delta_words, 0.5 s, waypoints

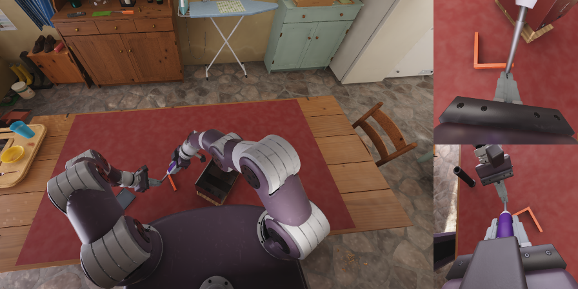R -207 815 385, -56 81 -18, -22 6 97, 31. L -306 934 354, 60 77 19, 30 0 -95, 1. Base. Camera 1806, 0 84 54, 100 0 0

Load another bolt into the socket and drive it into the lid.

R right 8 up 12 away 3 tipnear 16 cw 24 tipright 5 close 10 L right 0 tipaway 0 close 1 B500500500
